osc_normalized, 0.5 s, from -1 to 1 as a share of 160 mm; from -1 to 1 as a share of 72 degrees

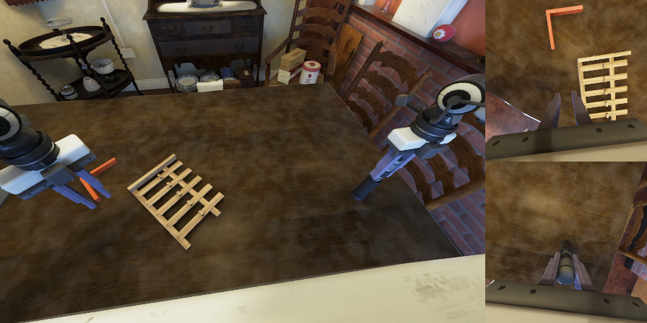R 391 -456 142, 0 0 -100, 6 -100 0, 29. L 398 330 168, 0 0 -100, 69 -73 0, 28. Base. Head -7 53. Camera 144 -10 594, 60 -8 -80, -13 -99 0

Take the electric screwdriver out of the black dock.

[-0.004, -0.013, 0.560, 0.000, 0.000, 0.000, 1.00, 0.000, 0.000, 0.000, 0.000, 0.000, 0.000, 0.57, 0.000, 0.000, 0.000, 0.000, 0.000]
